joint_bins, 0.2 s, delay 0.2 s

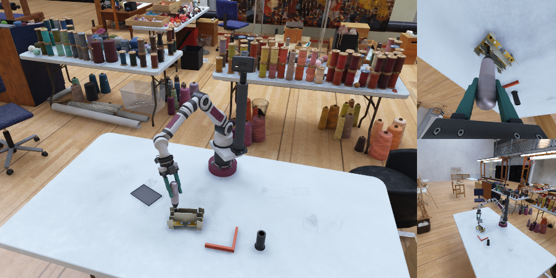R joints -21 33 85 10 69 -109, 409 266 201, -5 42 -91, -99 -12 -1, 36. Camera 774 1251 1174, -40 -73 -55, -88 48 0

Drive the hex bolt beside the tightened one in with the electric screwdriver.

128 129 129 129 126 127 0
